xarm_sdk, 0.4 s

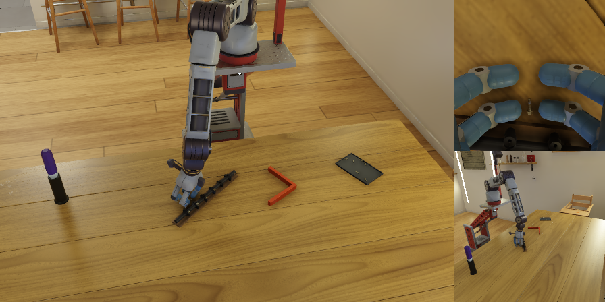R 719 -304 2, -14 -15 -98, -73 68 0, 16, tips 18 -16 131, 18 16 130, -18 16 130, -18 -16 130. Base. Camera 1802 -410 1125, -74 17 -64, 22 98 1
arm.set_servo_cartesian([719.0, -304.0, 1.9, -179.8, -11.9, -132.9])
arm.set_gripper_position(105)
arm.move_thumb(18.4, -15.8, 130.8)
arm.move_index(18.4, 15.8, 130.4)
arm.move_middle(-18.4, 15.9, 130.4)
arm.move_ring(-18.4, -15.6, 130.4)
base.move(0.0, 0.0, 0.0)

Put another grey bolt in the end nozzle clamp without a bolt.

arm.set_servo_cartesian([718.8, -305.0, 0.9, -179.8, -11.9, -132.9])
arm.set_gripper_position(7)
arm.move_thumb(18.4, -8.1, 130.8)
arm.move_index(18.4, 7.8, 130.5)
arm.move_middle(-18.4, 8.0, 130.3)
arm.move_ring(-18.4, -7.6, 130.4)
